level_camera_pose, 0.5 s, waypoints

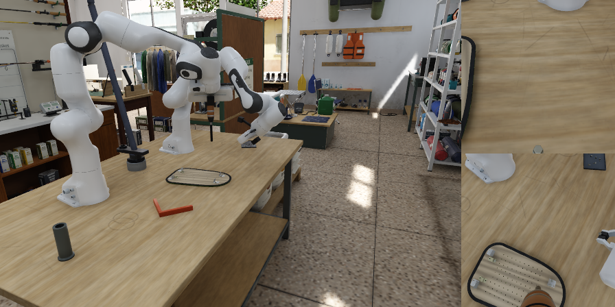R -98 241 1435, -6 82 58, 100 0 9, 33. L 55 456 1564, -65 66 38, 50 -1 87, 3. Camera 605, -1 32 95, 100 2 0
R476560609494582558600500509033 L514614641435566538550499587003

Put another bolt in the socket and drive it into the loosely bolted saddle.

R476560609494582558600500509023 L502613632411546494494501600005
